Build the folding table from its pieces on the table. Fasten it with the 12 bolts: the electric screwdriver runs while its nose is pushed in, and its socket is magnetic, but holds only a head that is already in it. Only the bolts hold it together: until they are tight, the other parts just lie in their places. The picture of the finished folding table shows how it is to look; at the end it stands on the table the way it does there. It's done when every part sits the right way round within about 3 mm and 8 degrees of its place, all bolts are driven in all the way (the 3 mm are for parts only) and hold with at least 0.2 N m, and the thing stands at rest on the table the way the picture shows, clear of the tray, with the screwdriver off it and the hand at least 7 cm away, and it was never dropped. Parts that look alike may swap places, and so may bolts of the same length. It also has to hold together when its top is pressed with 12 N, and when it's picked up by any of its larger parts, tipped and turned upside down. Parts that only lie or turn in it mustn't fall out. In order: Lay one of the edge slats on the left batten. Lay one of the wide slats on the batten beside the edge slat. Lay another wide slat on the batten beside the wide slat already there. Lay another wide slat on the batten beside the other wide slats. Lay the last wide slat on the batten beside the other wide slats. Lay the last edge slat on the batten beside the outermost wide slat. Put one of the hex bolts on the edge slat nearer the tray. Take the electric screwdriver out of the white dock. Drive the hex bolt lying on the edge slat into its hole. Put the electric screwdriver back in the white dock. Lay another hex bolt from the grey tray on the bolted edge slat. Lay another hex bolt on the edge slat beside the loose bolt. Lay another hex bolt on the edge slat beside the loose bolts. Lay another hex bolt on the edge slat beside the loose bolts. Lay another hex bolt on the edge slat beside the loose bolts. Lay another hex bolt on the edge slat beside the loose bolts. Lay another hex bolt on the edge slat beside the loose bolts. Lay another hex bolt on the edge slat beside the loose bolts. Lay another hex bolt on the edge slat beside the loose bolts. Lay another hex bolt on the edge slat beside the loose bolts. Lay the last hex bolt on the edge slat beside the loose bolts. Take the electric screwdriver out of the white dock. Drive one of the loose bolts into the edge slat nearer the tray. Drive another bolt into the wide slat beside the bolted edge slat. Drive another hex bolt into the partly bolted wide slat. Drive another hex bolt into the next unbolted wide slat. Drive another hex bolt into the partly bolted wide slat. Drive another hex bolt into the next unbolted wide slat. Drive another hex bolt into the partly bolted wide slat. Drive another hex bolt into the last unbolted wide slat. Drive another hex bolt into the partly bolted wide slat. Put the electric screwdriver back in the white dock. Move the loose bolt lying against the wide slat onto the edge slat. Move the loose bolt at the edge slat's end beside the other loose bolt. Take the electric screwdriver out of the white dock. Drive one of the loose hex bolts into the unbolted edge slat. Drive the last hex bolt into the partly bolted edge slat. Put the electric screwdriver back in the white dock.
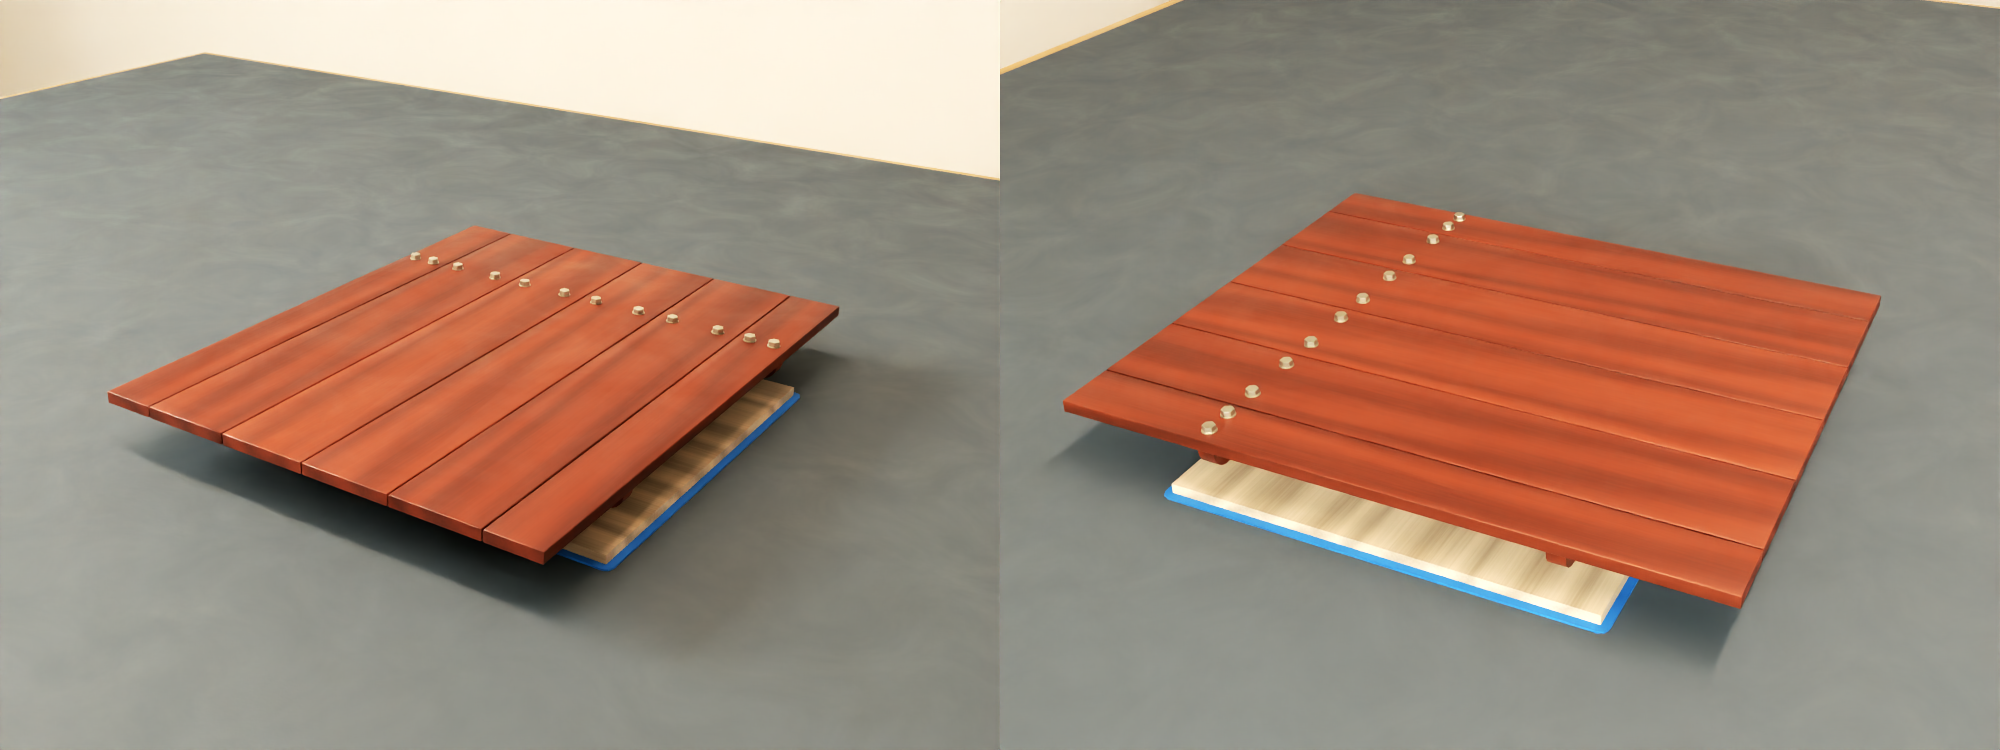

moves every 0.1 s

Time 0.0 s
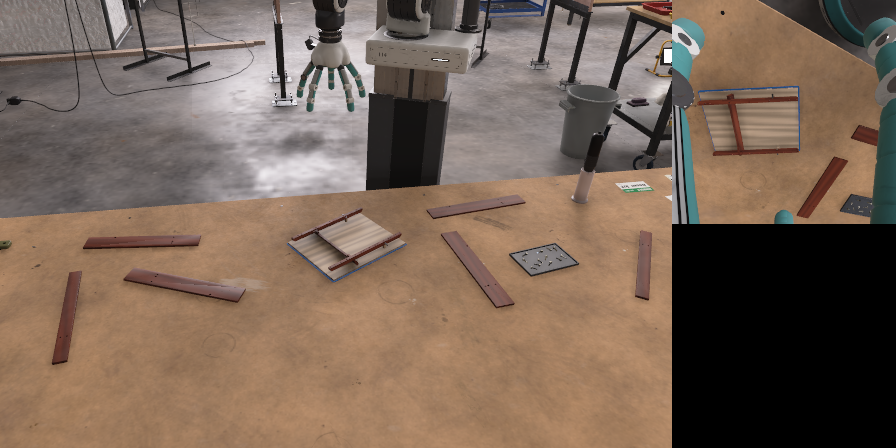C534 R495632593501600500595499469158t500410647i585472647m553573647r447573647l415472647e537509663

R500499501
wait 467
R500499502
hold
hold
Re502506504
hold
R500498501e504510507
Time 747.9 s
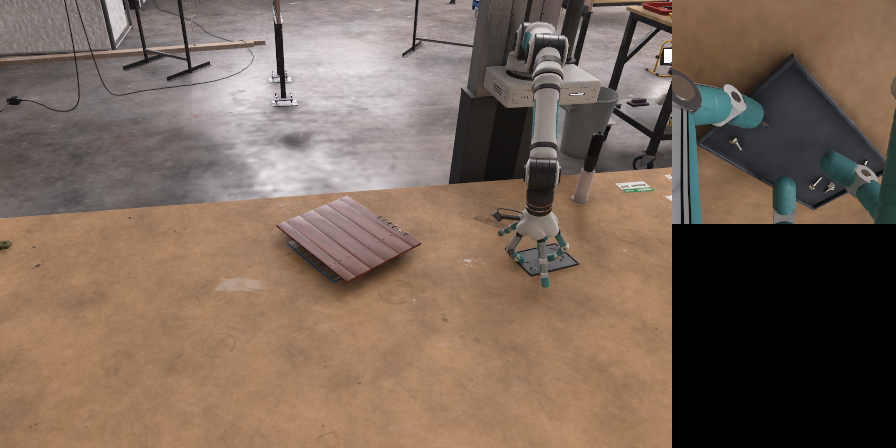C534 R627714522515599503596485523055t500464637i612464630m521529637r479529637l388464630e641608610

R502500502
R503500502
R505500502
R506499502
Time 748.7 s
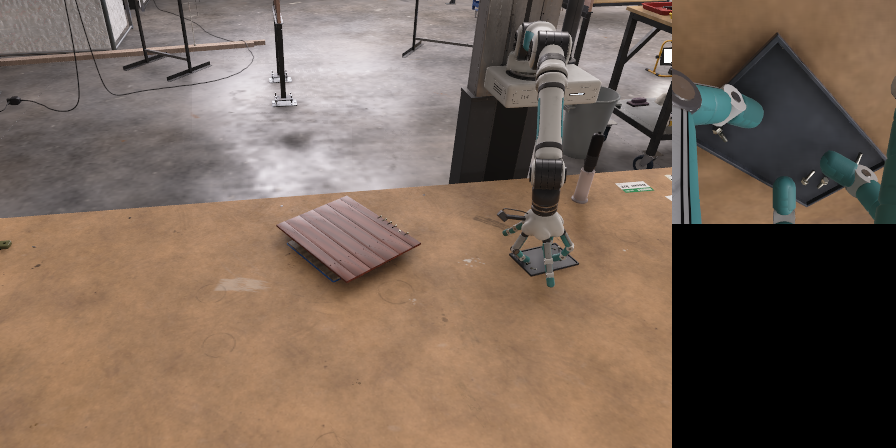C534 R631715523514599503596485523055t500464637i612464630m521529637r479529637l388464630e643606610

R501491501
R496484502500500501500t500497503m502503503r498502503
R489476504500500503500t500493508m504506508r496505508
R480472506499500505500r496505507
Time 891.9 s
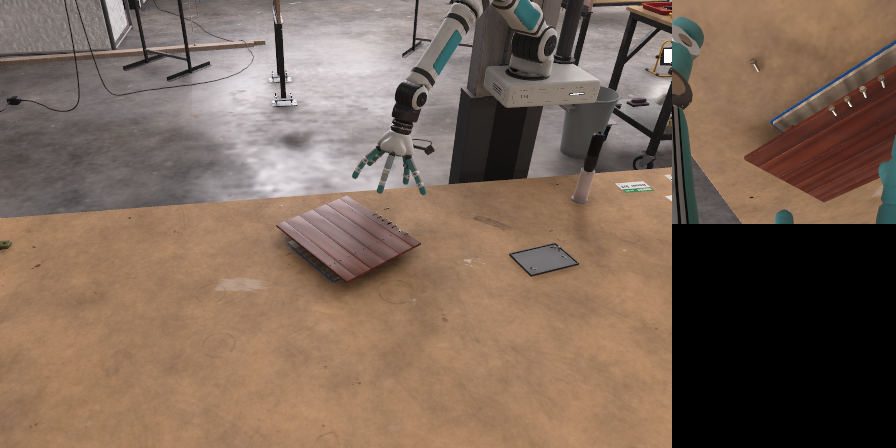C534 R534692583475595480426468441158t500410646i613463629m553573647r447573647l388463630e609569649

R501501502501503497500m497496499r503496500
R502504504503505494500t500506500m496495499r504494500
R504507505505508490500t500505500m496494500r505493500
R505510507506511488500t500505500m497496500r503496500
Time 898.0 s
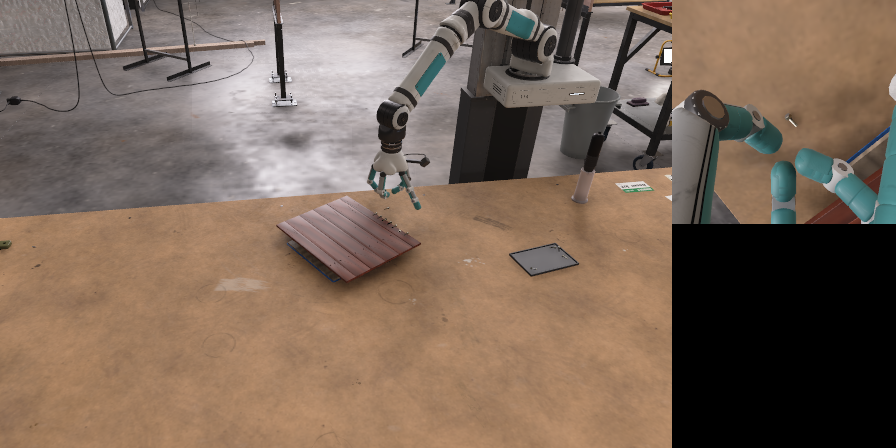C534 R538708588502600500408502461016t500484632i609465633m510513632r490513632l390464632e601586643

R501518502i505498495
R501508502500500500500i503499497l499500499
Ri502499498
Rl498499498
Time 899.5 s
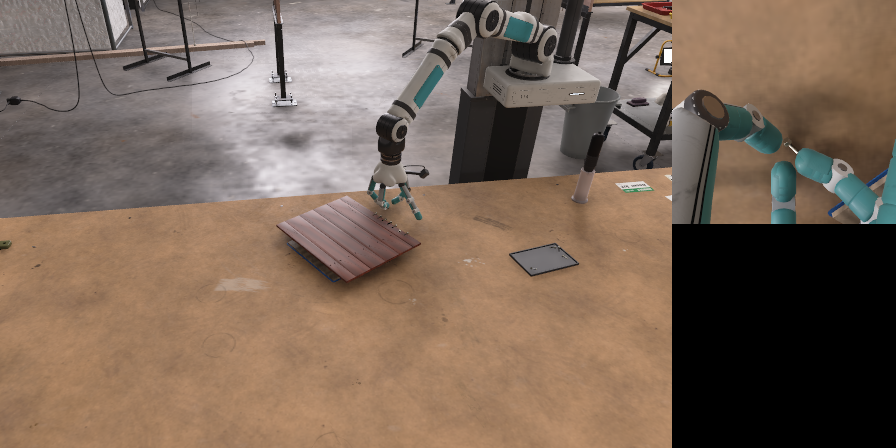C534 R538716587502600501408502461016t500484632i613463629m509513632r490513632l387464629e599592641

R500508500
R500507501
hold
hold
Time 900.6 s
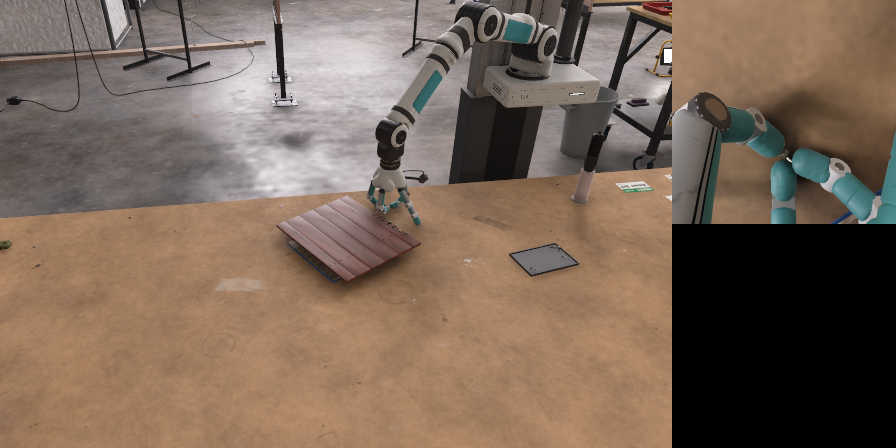C534 R538719587502600500408502461011t500487631i610464632m508511631r492511631l389464631e598595640

Rt500504498i494502505l507502506
Ri494502505m498498499r502498499l506502505
R501499501t500500501i494502505m499500500r501500500l506502505
Ri494502505
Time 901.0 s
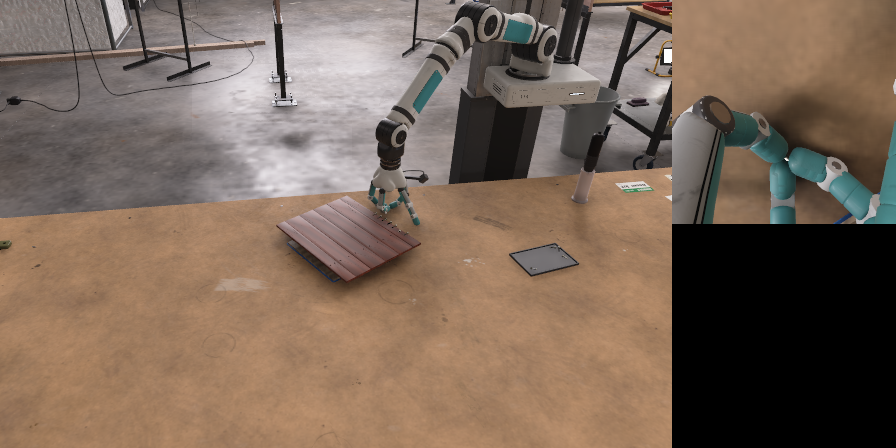C534 R538719587502600500408502461006t500490630i607465634m507509630r493509631l394466635e598595640

Ri494502505m499500500r501500500l503501502
Ri495502504l501500501
Ri497501502
Ri498500501l503500502
Ri497501502l501500501
Ri495502504
Ri494502504l502500501
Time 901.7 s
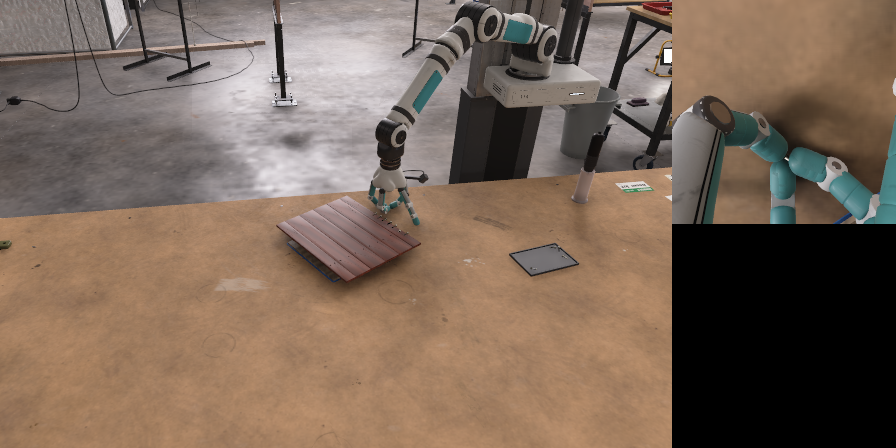C534 R538719587503600500408502461006t500490630i606466635m507509631r493509631l394466635e598595640

Ri495502504l501500501
hold
Ri494502504l503501502
Ri497501502l502501502
Rt500498501i500500499m500501500r500501500l500500499
R500500502t500496502i504499497m501503501r499503501l495498495
Rt500495503i507498494m502504502r498503502l494498495
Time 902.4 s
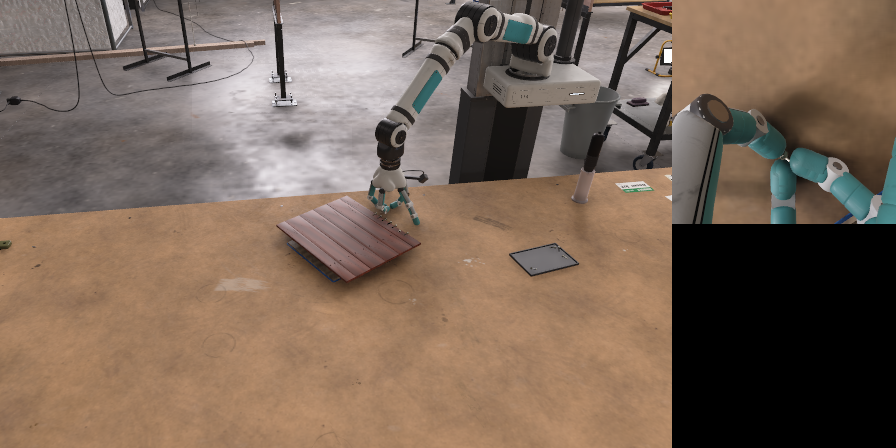C534 R538719587502600500408502461009t500487631i609465633m508510631r492510631l391465633e598595640

Rt500500502m500501502r500501502l494498495
Rt500504501m501501502r499501502
hold
Rt500505500
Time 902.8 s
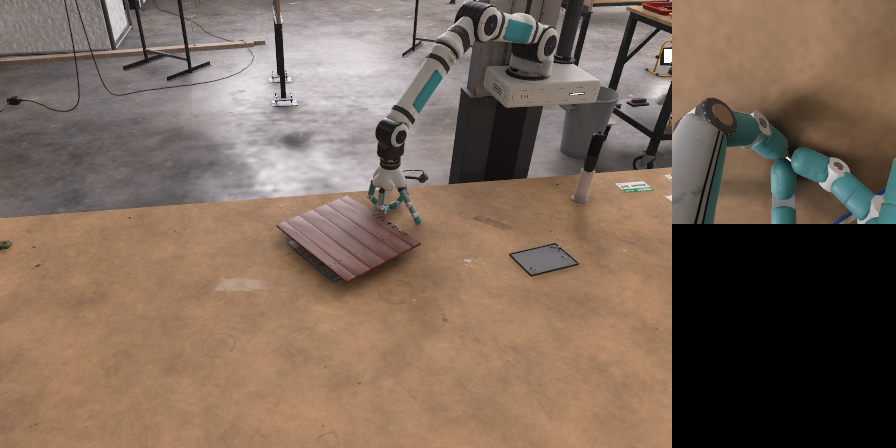C534 R538719587502600500408502461008t500490632i613464629m508511632r492510632l387463629e598595640

Rt500505500
Rt500505500
Rt500500499i499500501m499499500r501499500l501500501
Rt500501498i497501503m497497499r502497499l503501502
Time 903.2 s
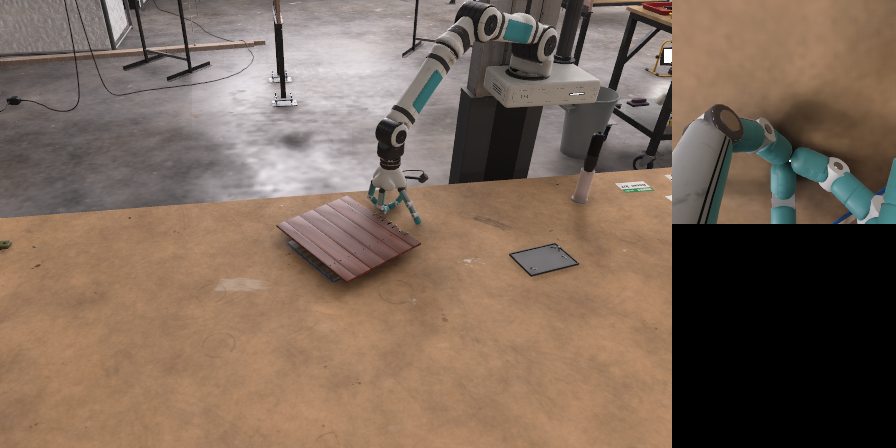C534 R538719587502600500408502461005t500494632i613464629m508510632r492510632l387463629e598595640

Rt500503496i494502505m496495497r504496497l506502505
Rt500502499i494502505m498498499r502498499l506502505
Ri494502505l506502505
Ri494502504l506502505
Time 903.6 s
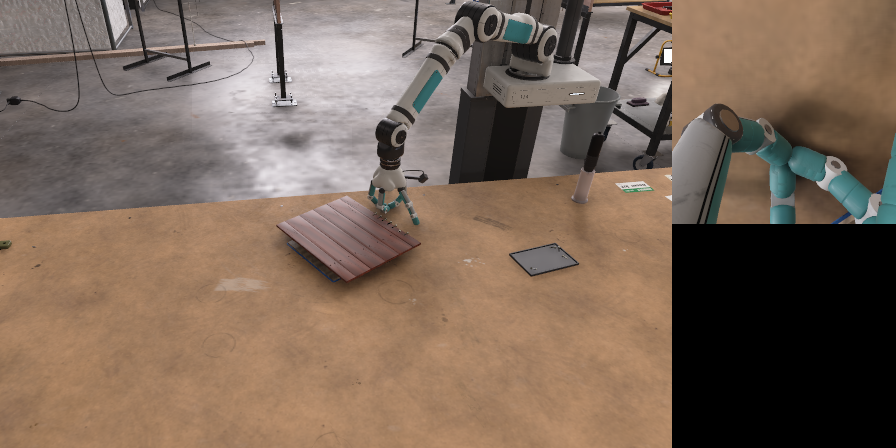C534 R538719587502600500408502461002t500495631i607465634m507508631r493508631l394466635e598595640

Ri494502504l506502505
R502497501i494502504l505502504
R502493501i496501503l503501502
R501488501l501500501
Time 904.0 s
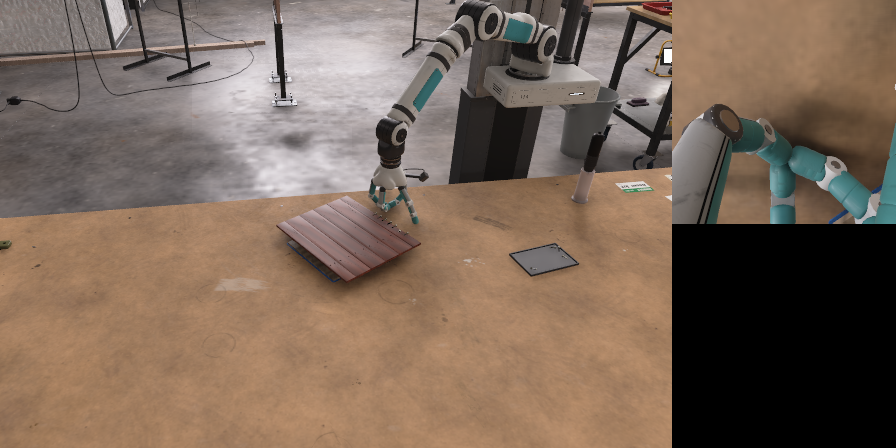C534 R538717587502600500408502461002t500495631i602467637m507508632r493508632l398467638e599594640

R501485501i497501502l501500500
R501484501l501500500
R501484500l500500499
R501490500l502500501
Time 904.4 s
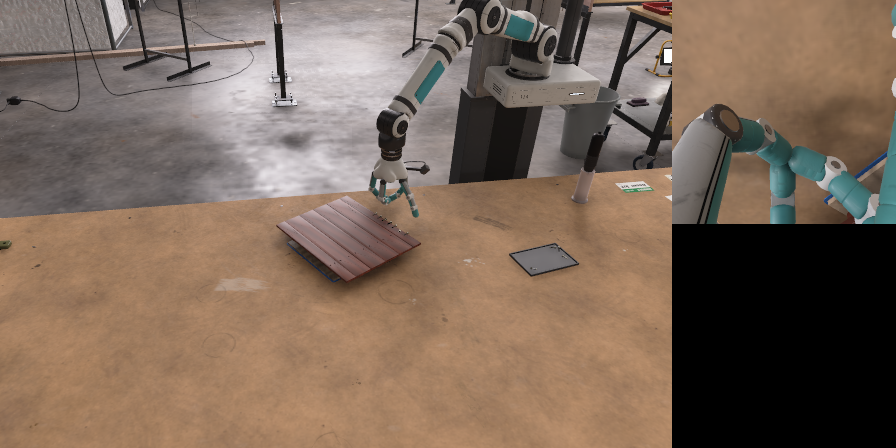C534 R538711587502600500408502461002t500495631i600468639m507508632r493508632l398467638e600590641

R500495500
Rr502499499
hold
hold
hold
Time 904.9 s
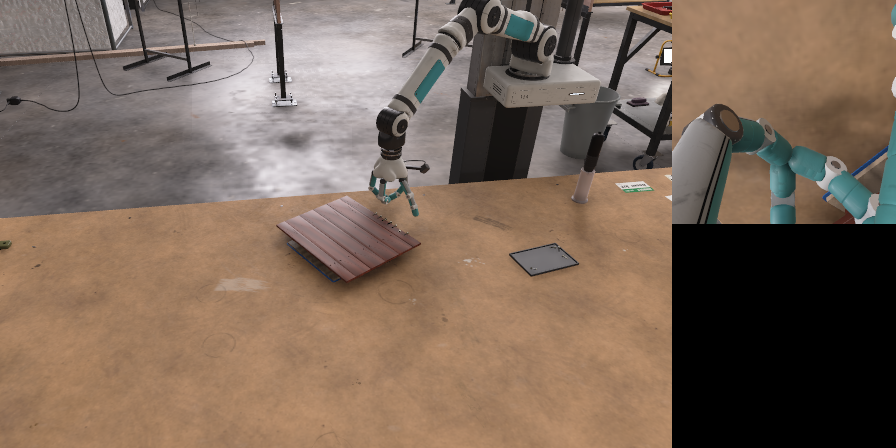C534 R538711587502600500408502461002t500495631i600468639m507508632r493508632l401467639e600589641

R501495501m498500499
R501487501
R497478497499499501500
R490473489498495502500
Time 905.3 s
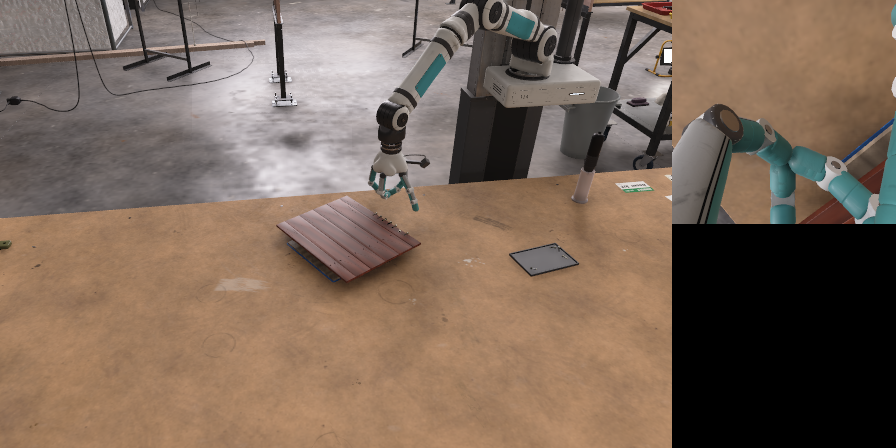C534 R537705586501600499408501460002t500495631i600468639m507509632r493509632l401467639e601587642

R482476478497489505500
R475488469495484508500
R474499468493484511500m497499498r503499498
R480507475492488513500
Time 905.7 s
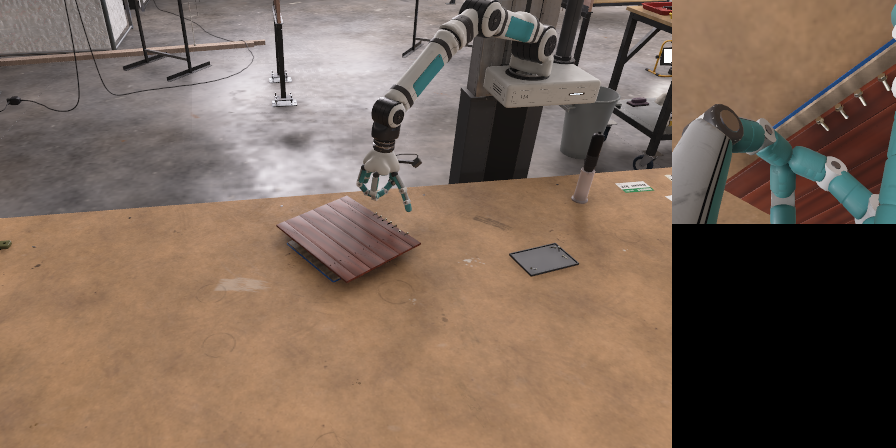C534 R526701573490599491420486442002t500495631i600468639m507509632r493509632l401467639e600591640

R489511485490492515500
R497513495489496515500
R501511500490499513500
R502508502492501510500
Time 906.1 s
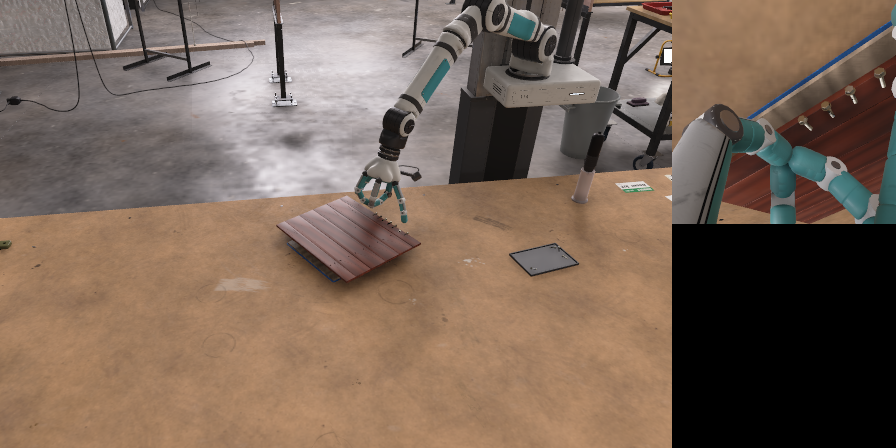C534 R524706570472593477427463442002t500495631i600468639m507509632r493508632l401467639e602588640

R502506502495500506500
hold
R500500501499500501500
R500498501
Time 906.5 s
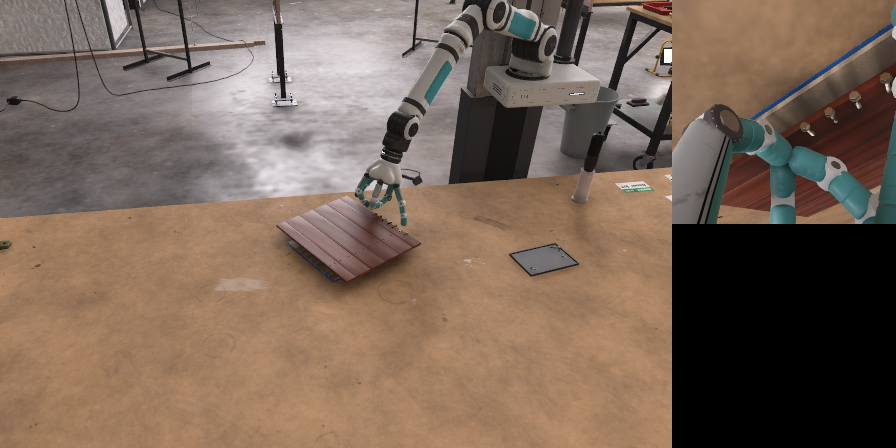C534 R524707570468591474429459443002t500495631i600468639m507509632r493508632l401467639e603586640

hold
hold
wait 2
R501501501
R502504502
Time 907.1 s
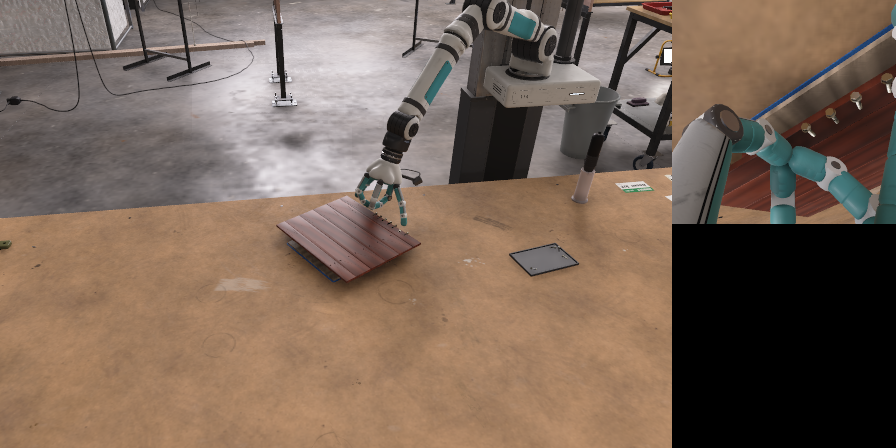C534 R524708570468591474429459443002t500495631i600468639m507509632r493508632l401467639e603586640

R502506502
R502506502
R500504501
R499502500
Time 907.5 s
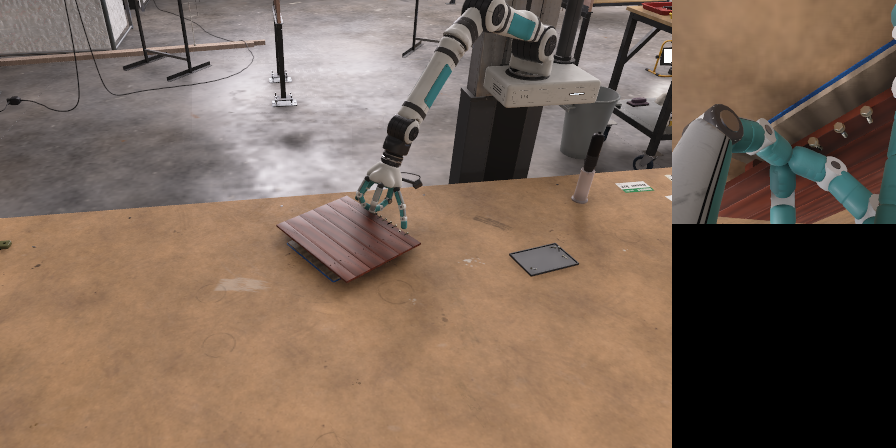C534 R524711570468591474429459443002t500495631i600468639m507508631r493508631l401467639e602588640

R498500498
R498500498
R498499498
Rm497500500
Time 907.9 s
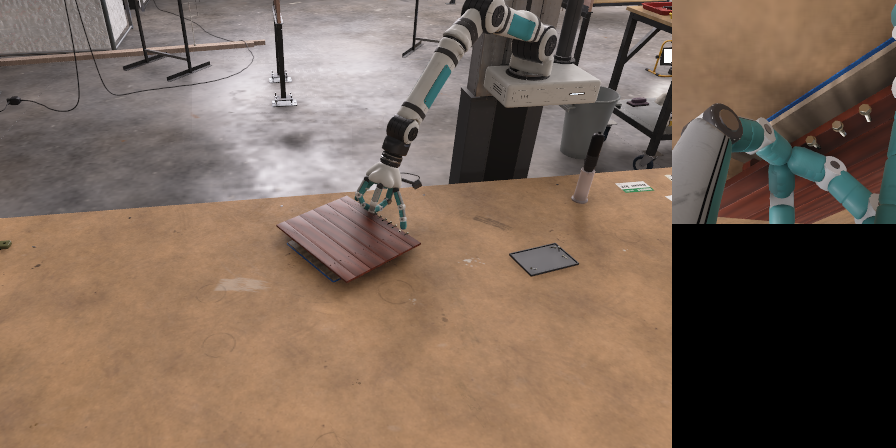C534 R524711570468591474429459443001t500495631i600468639m507508631r493507630l401467639e602589640

hold
hold
hold
Rr504501500
Ri499500501l501501501
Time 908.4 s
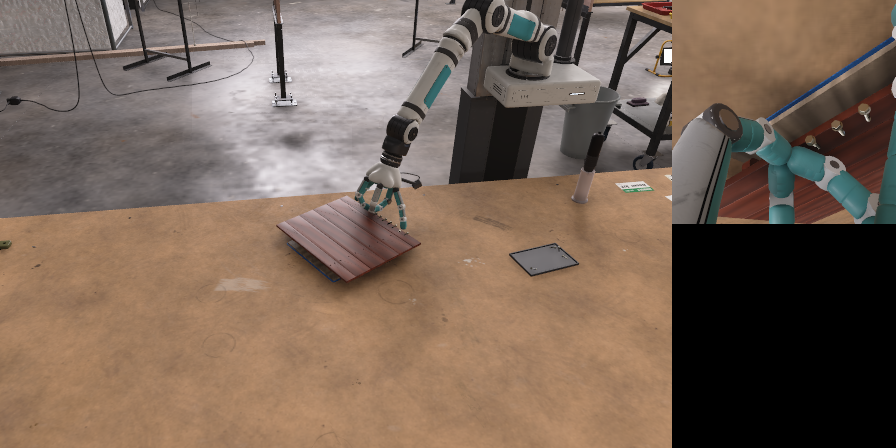C534 R524710570468591474429459443001t500494631i600468639m507507631r493507631l401467639e602589640

Ri498501502m498501500r503501500l502501501
R498500499t500501500i499500501m499500500r501500500l501500500
Rt500499500i501500499m500500499r500500499l499499499
Rm500501500r499501500
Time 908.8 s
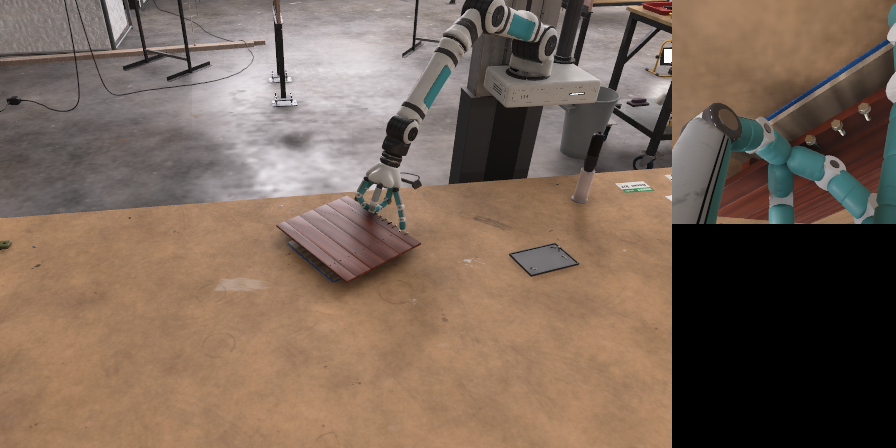C534 R524710570468591474429459443001t500494631i599468640m507507631r493507630l402468640e602589640

R498500498t500501500m500501500r500501500
R499499499t500501500r500501501
Rt500499500m501503501r499503501
R500499500t500494500m504507502r496507502l499500500
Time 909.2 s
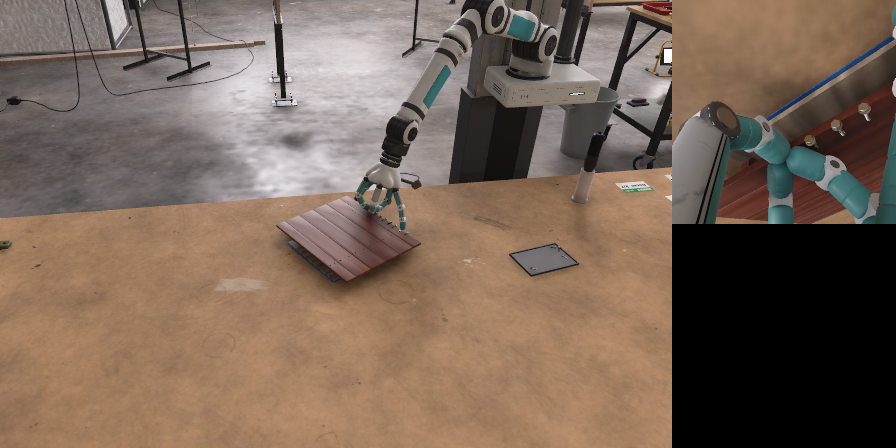C534 R523711570468591474429459443002t500493631i600468639m507507630r492507630l401467639e602589640

Rt500488500i506498496m506511502r495511502l493498495
R501497501t500488501i508497494m506511503r495511503l491498493
R501493501t500495501i508497494m502504502r498505502l490497493
R500489502t500500501i507498495m499499501r501500501
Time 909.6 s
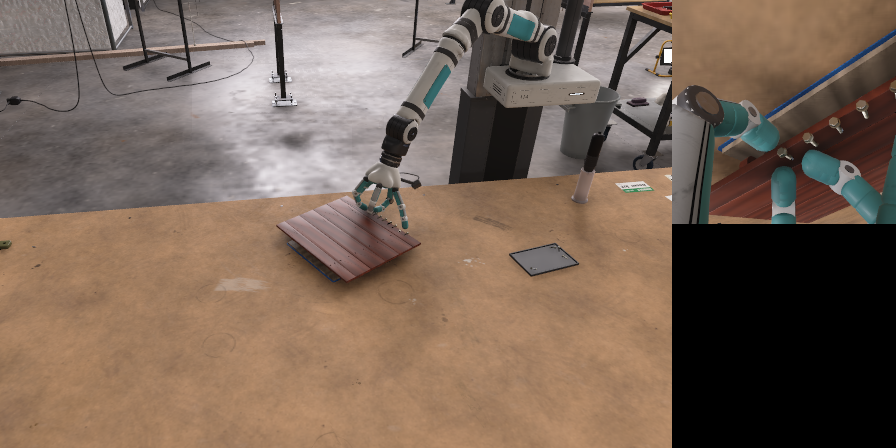C534 R523710569468591474429459444025t500481632i607465634m513517632r487517632l392465633e602588640

R499488502i505498496m498497500r502497500l495499496
R497487502i503499497r502497500
R496486502
R497489502
